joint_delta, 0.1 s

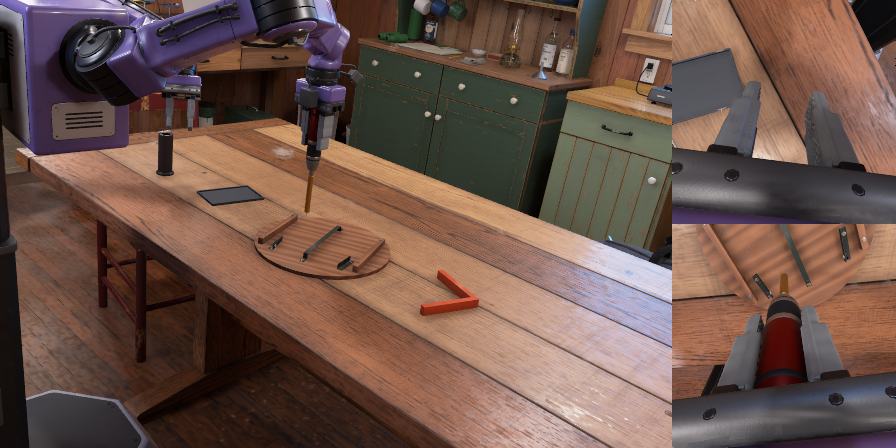R joints 133 48 45 105 -40 -88 -122, 495 -248 255, 0 0 -100, 18 -98 0, 31. L joints 116 59 48 109 -24 -76 108, 417 190 179, -28 -49 -83, -86 51 -1, 40. Torso joints 762. Base. Camera -373 -1288 639, 62 68 -38, 76 -64 12

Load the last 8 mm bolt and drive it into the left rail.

R499573465481462488438469 L586579447562413446561500 B500500500
